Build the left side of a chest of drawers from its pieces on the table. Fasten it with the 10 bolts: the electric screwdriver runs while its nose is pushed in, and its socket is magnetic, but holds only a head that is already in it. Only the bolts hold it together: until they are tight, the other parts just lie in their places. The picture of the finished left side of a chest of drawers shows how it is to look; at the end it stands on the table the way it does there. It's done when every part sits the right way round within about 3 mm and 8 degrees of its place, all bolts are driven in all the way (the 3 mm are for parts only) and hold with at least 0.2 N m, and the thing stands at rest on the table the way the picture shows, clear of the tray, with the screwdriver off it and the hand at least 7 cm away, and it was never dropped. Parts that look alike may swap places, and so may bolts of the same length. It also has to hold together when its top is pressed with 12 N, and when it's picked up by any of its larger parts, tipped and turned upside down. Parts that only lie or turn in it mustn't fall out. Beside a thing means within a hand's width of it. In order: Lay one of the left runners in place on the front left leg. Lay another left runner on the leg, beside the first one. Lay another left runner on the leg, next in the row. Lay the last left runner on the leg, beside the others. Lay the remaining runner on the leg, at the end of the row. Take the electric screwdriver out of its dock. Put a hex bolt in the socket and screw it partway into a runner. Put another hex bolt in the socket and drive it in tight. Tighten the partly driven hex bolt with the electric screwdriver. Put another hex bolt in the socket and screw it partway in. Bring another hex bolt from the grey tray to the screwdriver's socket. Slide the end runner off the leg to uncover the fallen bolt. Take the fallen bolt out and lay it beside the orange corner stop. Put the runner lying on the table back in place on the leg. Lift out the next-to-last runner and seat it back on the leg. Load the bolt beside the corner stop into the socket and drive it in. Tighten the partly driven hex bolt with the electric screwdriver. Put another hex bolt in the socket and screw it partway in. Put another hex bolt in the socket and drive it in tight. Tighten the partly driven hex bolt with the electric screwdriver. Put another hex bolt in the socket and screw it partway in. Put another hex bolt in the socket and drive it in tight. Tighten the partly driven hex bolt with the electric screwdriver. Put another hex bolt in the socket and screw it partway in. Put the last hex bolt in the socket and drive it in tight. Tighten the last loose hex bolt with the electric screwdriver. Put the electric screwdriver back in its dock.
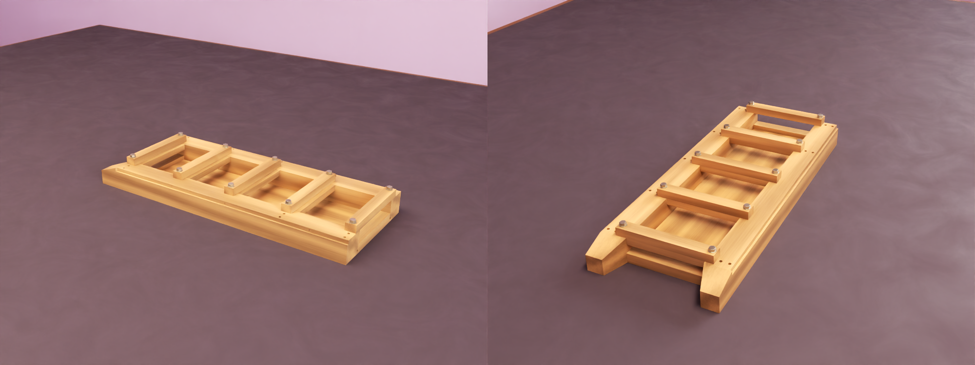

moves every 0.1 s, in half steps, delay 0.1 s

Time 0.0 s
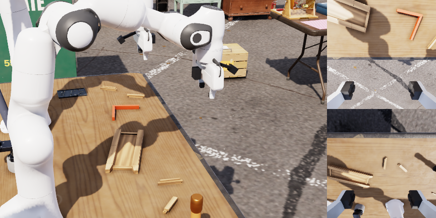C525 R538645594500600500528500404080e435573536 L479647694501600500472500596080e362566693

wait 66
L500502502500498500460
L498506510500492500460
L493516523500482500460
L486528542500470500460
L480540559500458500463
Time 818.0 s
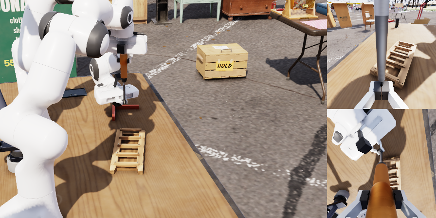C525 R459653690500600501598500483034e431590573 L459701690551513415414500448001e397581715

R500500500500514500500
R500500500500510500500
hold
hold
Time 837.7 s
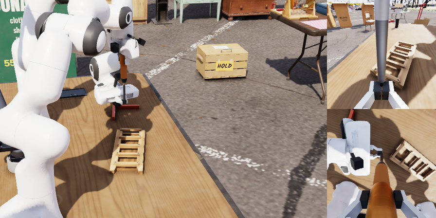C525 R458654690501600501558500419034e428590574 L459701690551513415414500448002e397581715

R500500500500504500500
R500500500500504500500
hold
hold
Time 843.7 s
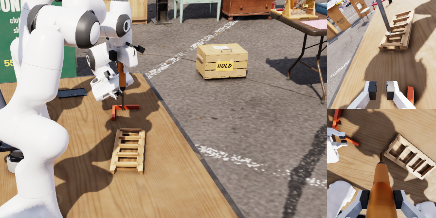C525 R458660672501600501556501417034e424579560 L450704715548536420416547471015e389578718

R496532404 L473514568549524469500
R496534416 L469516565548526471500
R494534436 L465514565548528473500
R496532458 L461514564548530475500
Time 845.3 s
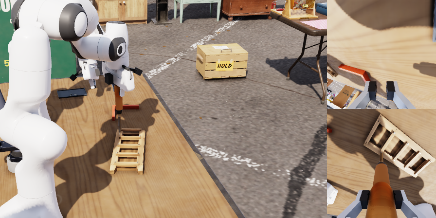C525 R456674652501600501556500417034e419573549 L410716763522591465516532593015e376573718

L439510533533550498500
L439510529531552498500
L438512527530554502500
L434514526530554504500
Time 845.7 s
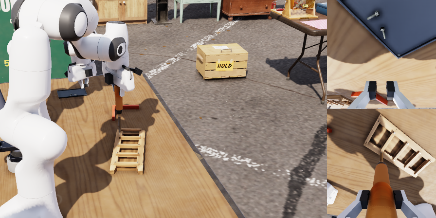C525 R456674652501600501556500417034e419573549 L397718770512597480553510584015e373572719

L432514524527554505500
L437516518523550508500
L446520514521544508500
L459526510515534507500
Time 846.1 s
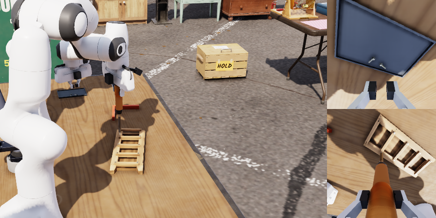C525 R456674652501600501556500417034e419572549 L384721775503600496580500559015e373573721

L472528507509522506500
L485528503505512505500
L494522501504504503500e520516524
L500514500
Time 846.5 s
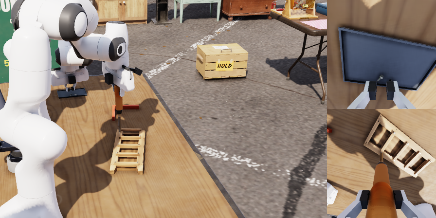C525 R456674652501600501556500417034e419572549 L380726776500600500587500550015e377577728

L502506500
hold
hold
hold
hold
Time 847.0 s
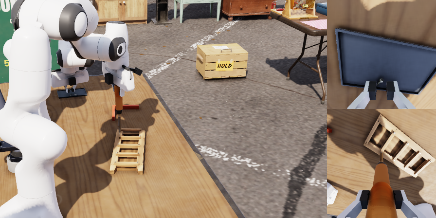C525 R456674652501600501556500417034e419573549 L380727776500600500587500550015e377577728

hold
hold
hold
hold
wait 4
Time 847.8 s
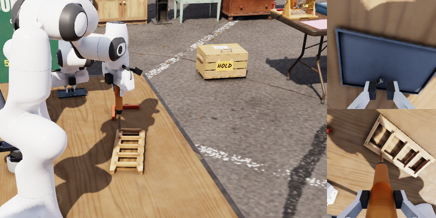C525 R456674652501600501556500417034e419573549 L380727776500600500587500550015e377577728

hold
hold
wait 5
R500502500
R500504500
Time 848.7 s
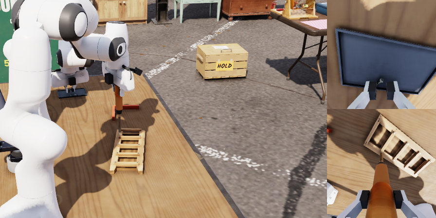C525 R456674652501600501556500417034e419573549 L380727776500600500587500550015e377577728

R500504500
R500502500
R500502500
R500502500
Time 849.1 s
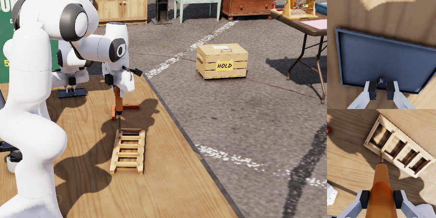C525 R456675652501600501556500417034e420573550 L380727776500600500587500550015e377577728

R500504500
R500504500
hold
hold
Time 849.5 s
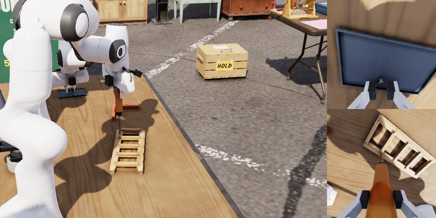C525 R456676652501600501556500417034e420573550 L380727776500600500587500550015e377577728

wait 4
R500500500
R500502502
R500504502
R500506500
R500508500
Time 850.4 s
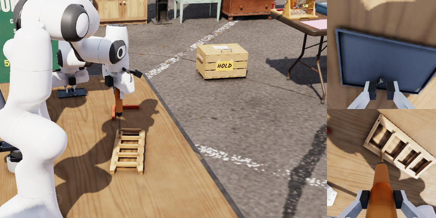C525 R456677652501600501556500417034e420573551 L380727776500600500587500550015e377577728

R500510500
R500510500
R500514500
R500514500
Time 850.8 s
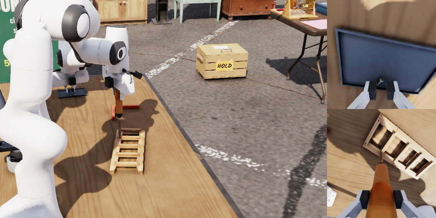C525 R456678652501600500556500417034e421574551 L380727776500600501587500550015e377577728

hold
R500510498
hold
hold
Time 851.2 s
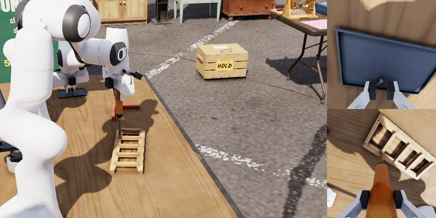C525 R456678652501600500556500417034e421574552 L380727776500600501587500550015e377577728

hold
hold
R498512498
hold
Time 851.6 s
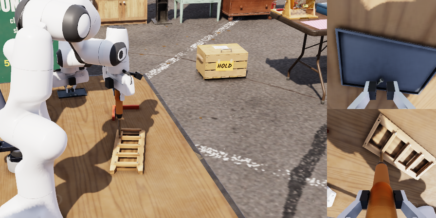C525 R456679652501600500556500417034e421574552 L380727776500600500587500550015e377577728

hold
hold
hold
hold
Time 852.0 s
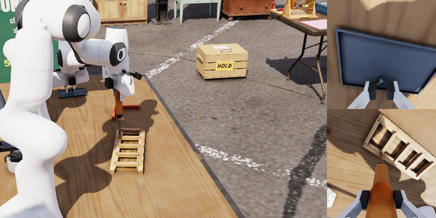C525 R456679652501600500556500417034e421574552 L380727776500600500587500550015e377577728

hold
hold
hold
hold
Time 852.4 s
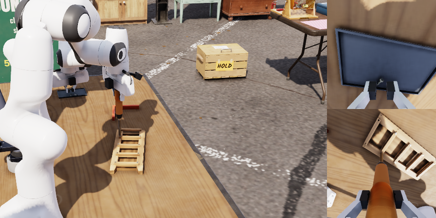C525 R456679652501600500556500417034e421574552 L380727776500600500587500550015e377577728

hold
hold
hold
hold
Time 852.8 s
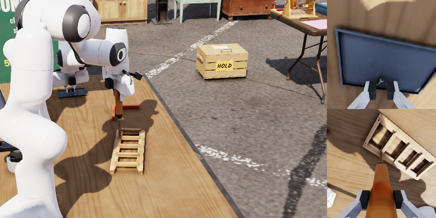C525 R456679652501600500556500417034e421574552 L380727776500600500587500550015e377577728

hold
hold
hold
hold
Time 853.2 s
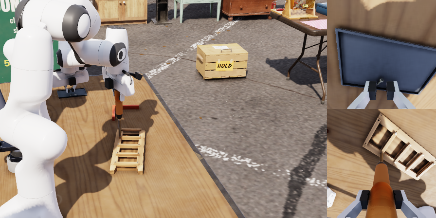C525 R456679652501600500556500417034e421574552 L380727776500600500587500550015e377577728

hold
hold
hold
hold
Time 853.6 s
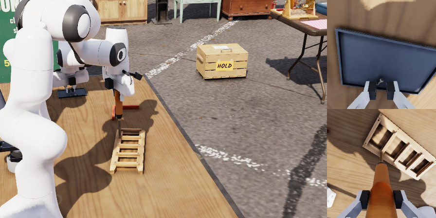C525 R456679652501600500556500417034e421574552 L380727776500600500587500550015e377577728

hold
hold
hold
hold
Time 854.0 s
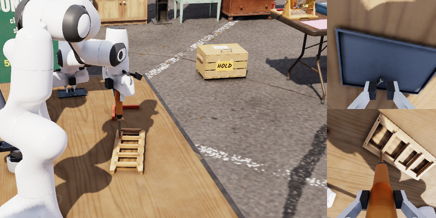C525 R456679652501600501556500417034e421574552 L380727776500600500587500550015e377577728

hold
R500508500
hold
hold
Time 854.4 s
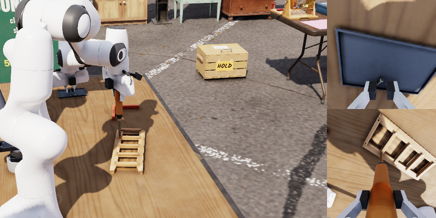C525 R456679652501600500556500417034e421574552 L380727776500600500587500550015e377577728

hold
hold
hold
hold
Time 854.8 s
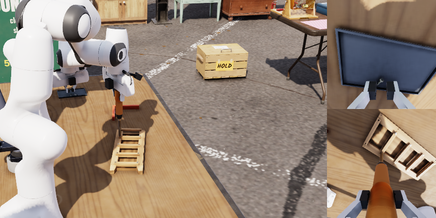C525 R456679652501600500556500417034e421574552 L380727776500600500587500550015e377577728

hold
hold
hold
hold
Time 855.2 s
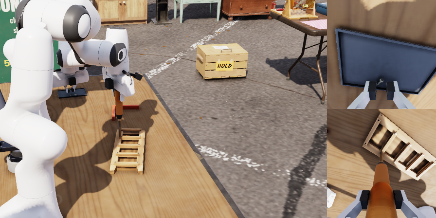C525 R456679652501600500556500417034e421574552 L380727776500600500587500550015e377577728

L500502500
R500508498 L500508500
L498512500
L500510500
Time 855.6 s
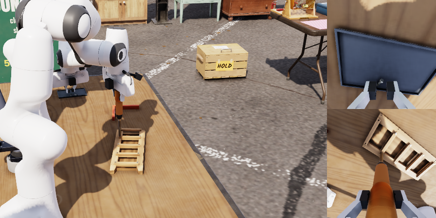C525 R456679652501600500556500417034e421574552 L380728776500600500587500550015e378578730

L500508500
L500506500
L500506500
L500504500
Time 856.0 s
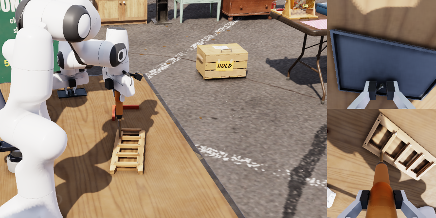C525 R456679652501600500557500418034e421574552 L380729776500600500587500550015e378579732

R500508498
L500502500
L500502500500500500486
hold
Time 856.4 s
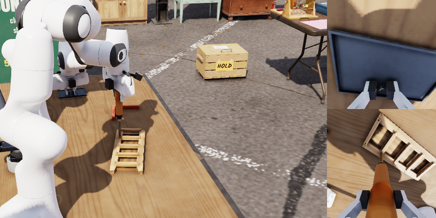C525 R456679652501600501556500417034e421574552 L380730776500600501587500550015e378580733

hold
hold
hold
R500508500
hold
